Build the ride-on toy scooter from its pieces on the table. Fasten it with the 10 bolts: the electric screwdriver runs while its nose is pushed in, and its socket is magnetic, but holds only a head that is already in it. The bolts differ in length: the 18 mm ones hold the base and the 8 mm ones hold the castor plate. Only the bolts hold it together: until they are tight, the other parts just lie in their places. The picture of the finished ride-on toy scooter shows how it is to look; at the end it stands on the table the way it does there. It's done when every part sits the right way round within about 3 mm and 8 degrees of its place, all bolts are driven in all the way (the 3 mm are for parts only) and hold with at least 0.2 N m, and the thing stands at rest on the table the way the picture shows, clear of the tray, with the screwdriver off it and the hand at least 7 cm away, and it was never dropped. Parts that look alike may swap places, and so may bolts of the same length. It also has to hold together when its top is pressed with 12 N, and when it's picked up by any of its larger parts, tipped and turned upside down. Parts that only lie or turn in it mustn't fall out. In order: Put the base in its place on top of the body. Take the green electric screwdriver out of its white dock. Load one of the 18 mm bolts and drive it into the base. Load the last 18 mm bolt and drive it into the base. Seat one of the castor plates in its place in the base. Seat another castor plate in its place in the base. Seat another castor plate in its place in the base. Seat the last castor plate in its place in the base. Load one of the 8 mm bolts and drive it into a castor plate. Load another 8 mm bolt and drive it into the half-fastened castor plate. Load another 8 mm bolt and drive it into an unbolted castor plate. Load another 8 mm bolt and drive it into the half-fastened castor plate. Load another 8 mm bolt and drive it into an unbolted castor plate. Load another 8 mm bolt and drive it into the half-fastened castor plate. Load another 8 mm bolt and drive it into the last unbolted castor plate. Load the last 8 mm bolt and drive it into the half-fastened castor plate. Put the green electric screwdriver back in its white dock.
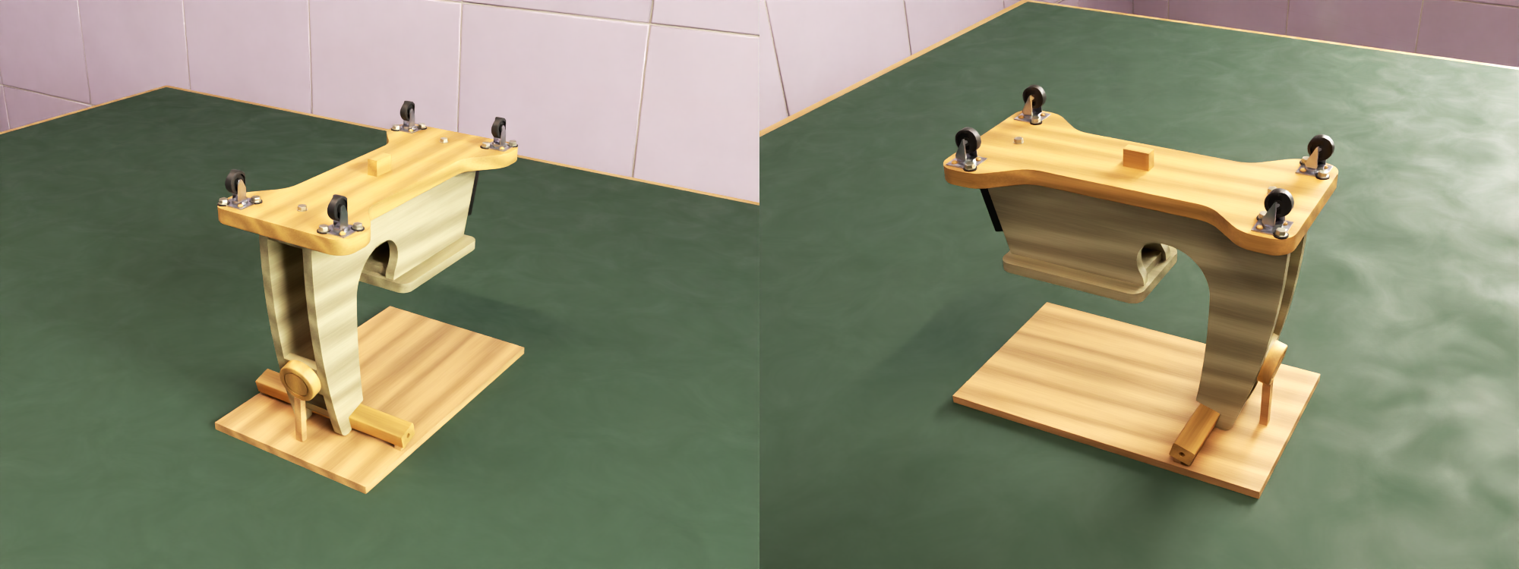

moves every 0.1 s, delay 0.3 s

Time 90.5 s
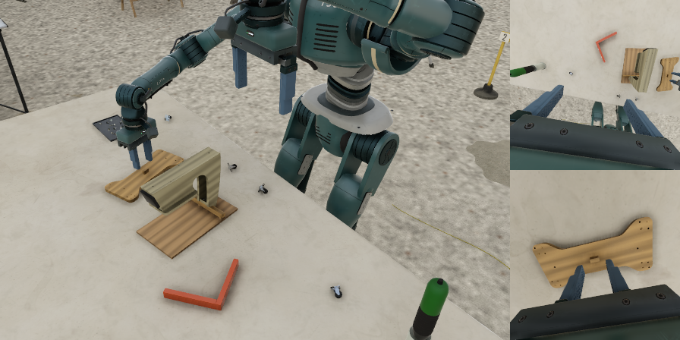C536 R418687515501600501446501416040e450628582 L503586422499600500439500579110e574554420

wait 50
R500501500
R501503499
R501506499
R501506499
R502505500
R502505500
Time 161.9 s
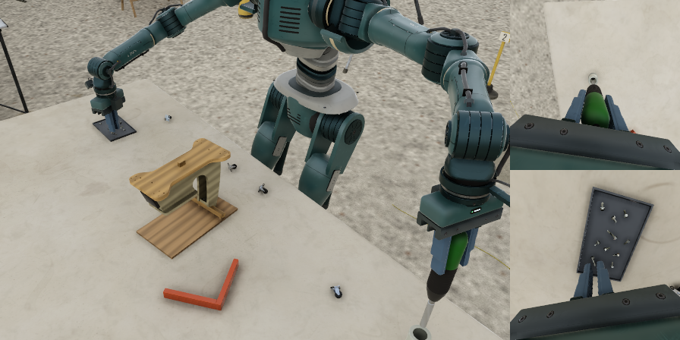C536 R381692570500600499541501591010e429620626 L573629365506599486408500462034e589577444

R500506500
R500506500
R499506500
R499507500
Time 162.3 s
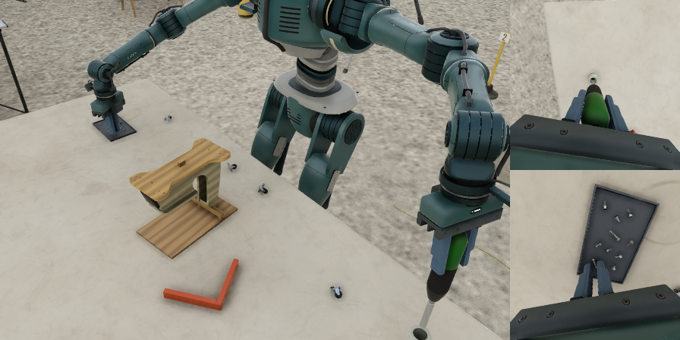C536 R381694570500600499540501592010e429620625 L573629365506599486408500462034e589577444

R500506500
R500500500
hold
hold
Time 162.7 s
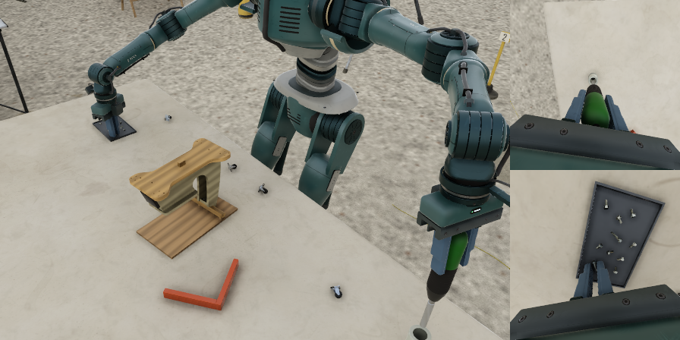C536 R381696570499600499540501592010e429621624 L573629365505599486408500462034e589577444

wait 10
R501501500500499500490
R501501499
R501501499500500500500
R500501500
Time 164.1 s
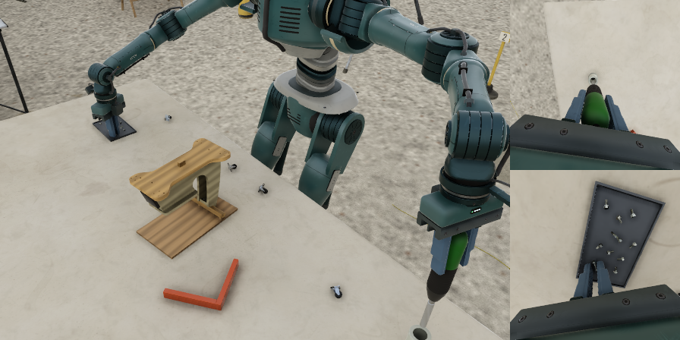C536 R381696570500600499540501592010e429621624 L573629365506599486408500462034e589577444

hold
hold
hold
hold
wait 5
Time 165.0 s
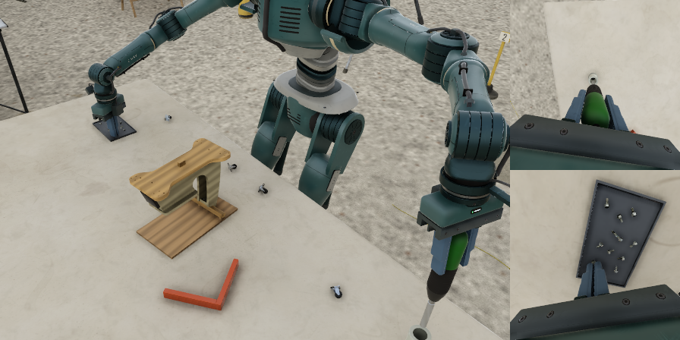C536 R381696569499600499540501592002e429621624 L573629365505599486408500462034e589577444

hold
hold
hold
hold
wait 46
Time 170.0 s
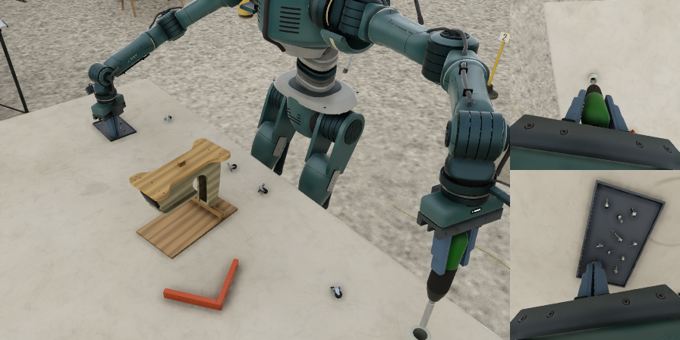C536 R381696569499600499540501592002e429621624 L573629365505599486408500462034e589577444

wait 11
R500497500 L498496502
R501492501 L495491505
R505486495497493498500 L489485511
R512482487492482495500 L480480520
R519481478486473493500 L473477527
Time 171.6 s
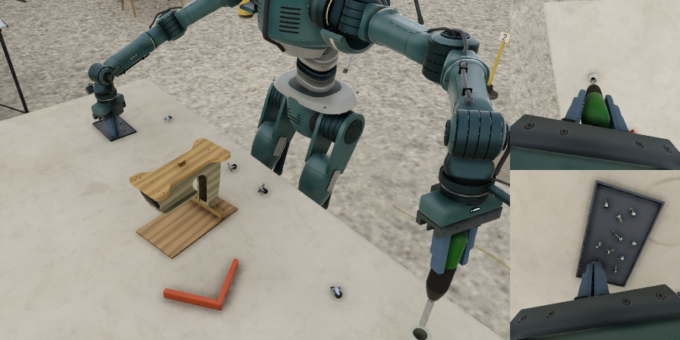C536 R381695569499600499539501592002e429621624 L572628365506599486408500462034e590577444

R526483471482467492500 L469475532
R530486467480464493500 L466473534
R532487465478464495500 L464471535
R531487464475465497500 L464472535
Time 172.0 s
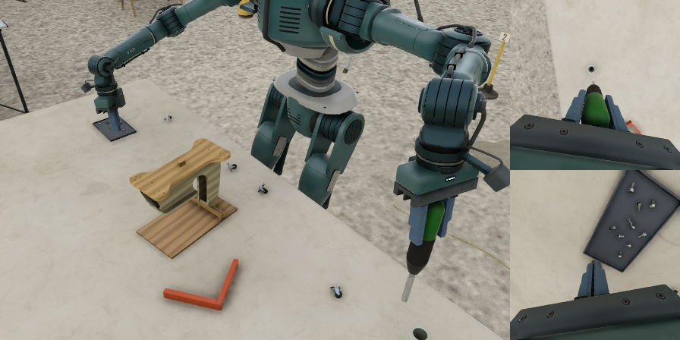C536 R389687561511598483505516599002e429620627 L562618376506599486408500462034e597576447

R531486463473466499500 L465473535
R530485464472467502500 L465477535
R531485466471469504500 L464481535e492491497
R532486466470471505500 L464486535
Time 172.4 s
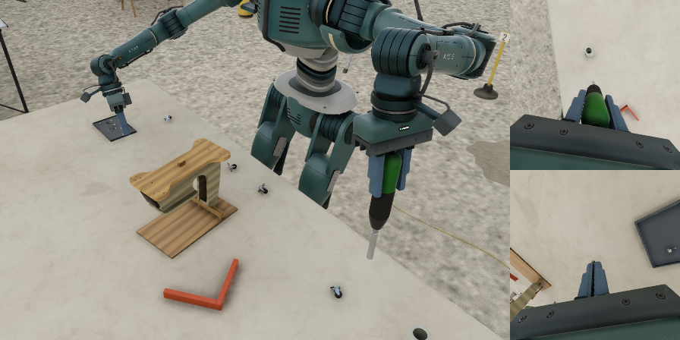C536 R400682547527589463464545582002e430621626 L549609389506599486408500462034e598575448

R533485466468472507500 L464490534
R532485466467474509500 L464493533
R532484466465476510500 L462494534
R530485466464479511500 L461496536e480490494
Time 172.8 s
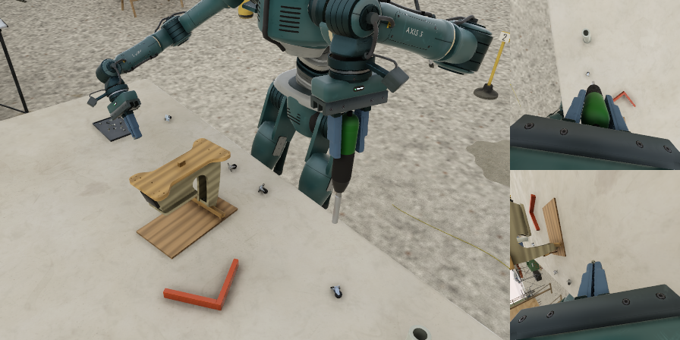C536 R413676532543571444433566533002e433626624 L535601404506599486408500462034e595572447

R529486467463482512500 L460499537
R530485467463484514500 L460500537
R531484466462486515500 L461500538
R530484468464490514500 L462499538e470488496
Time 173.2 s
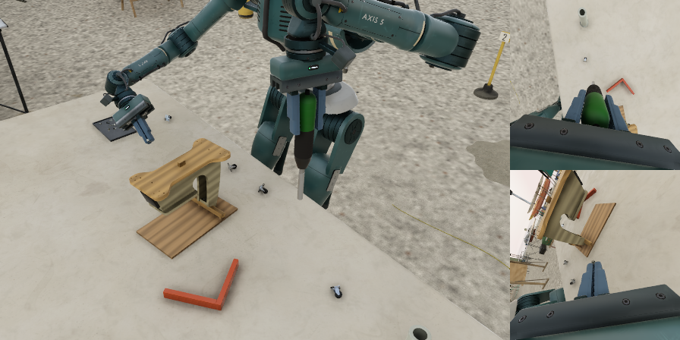C536 R426669517554547430420555475002e438634618 L519600419506599486408500462034e587569444

R528487471469493512500 L463498537
R521491477478496509500 L463498536
R514495485 L463499536
R507499492498500501500 L464499537e463489502
